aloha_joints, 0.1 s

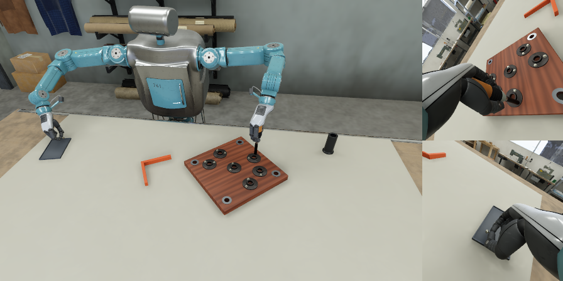R joints 49 87 -48 93 116 -43 -20, 507 -442 781, -7 30 -95, 97 26 1, 0, tips 19 40 105, 19 55 108, 6 44 64. L joints 45 98 -30 102 101 -51 -16, 504 499 889, 3 8 -100, -94 34 0, 21, tips 15 -23 124, 23 -61 126, 6 -57 125. Torso joints 159. Base. Camera 1351 481 1550, -76 -16 -63, -18 98 -3
[0.792, 1.707, -0.526, 1.772, 1.758, -0.897, -0.271, 0.22, 0.015, -0.023, 0.124, 0.023, -0.061, 0.126, 0.006, -0.057, 0.125, 0.853, 1.513, -0.839, 1.629, 2.030, -0.752, -0.342, 0.00, 0.019, 0.040, 0.105, 0.019, 0.055, 0.108, 0.006, 0.044, 0.064, 0.159, 0.000, 0.000, 0.000]

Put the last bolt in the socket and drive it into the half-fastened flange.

[0.794, 1.709, -0.522, 1.774, 1.760, -0.907, -0.268, 0.07, 0.015, -0.033, 0.122, 0.022, -0.056, 0.124, 0.006, -0.053, 0.123, 0.880, 1.498, -0.815, 1.620, 2.046, -0.821, -0.314, 0.01, 0.019, 0.044, 0.104, 0.019, 0.052, 0.106, 0.006, 0.044, 0.065, 0.159, 0.000, 0.000, 0.000]
